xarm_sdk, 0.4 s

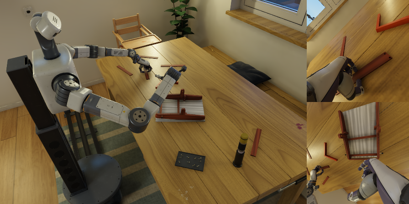R 579 -81 235, -21 95 -24, 18 -21 -96, 52, tips 15 -2 125, 15 88 123, 6 43 74, -10 40 66, -22 39 60. L 680 438 -5, 0 0 -100, -97 24 0, 13, tips 17 -28 106, 18 -66 107, 6 -45 63, -10 -43 56, -22 -42 50. Base. Camera 125 -1159 1037, 27 73 -63, 91 -40 -7
right.set_servo_cartesian([578.6, -80.8, 234.9, -104.1, -7.2, 14.0])
right.set_gripper_position(464)
right.move_thumb(15.3, -1.7, 124.7)
right.move_index(15.1, 88.3, 122.6)
right.move_middle(5.8, 43.2, 74.4)
right.move_ring(-9.8, 40.2, 66.1)
right.move_little(-21.5, 38.6, 59.7)
left.set_servo_cartesian([679.6, 438.3, -5.2, -179.9, 0.1, -104.1])
left.set_gripper_position(111)
left.move_thumb(16.7, -27.8, 105.8)
left.move_index(17.8, -65.8, 106.6)
left.move_middle(6.1, -44.9, 62.9)
left.move_ring(-10.0, -43.3, 55.7)
left.move_little(-21.8, -41.9, 50.5)
base.move(0.0, 0.0, 0.0)

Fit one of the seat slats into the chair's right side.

right.set_servo_cartesian([591.8, -52.8, 217.6, -96.9, -1.9, 6.8])
right.set_gripper_position(268)
right.move_thumb(16.3, 16.1, 107.3)
right.move_index(16.4, 76.8, 108.0)
right.move_middle(5.8, 43.1, 74.2)
right.move_ring(-9.9, 40.2, 65.9)
right.move_little(-21.3, 38.4, 59.9)
left.set_servo_cartesian([680.2, 437.7, -9.0, -180.0, 0.0, -104.1])
left.set_gripper_position(0)
left.move_thumb(16.8, -34.6, 102.9)
left.move_index(18.7, -58.7, 104.7)
left.move_middle(6.1, -44.9, 62.8)
left.move_ring(-10.4, -42.9, 55.7)
left.move_little(-21.4, -41.9, 50.5)
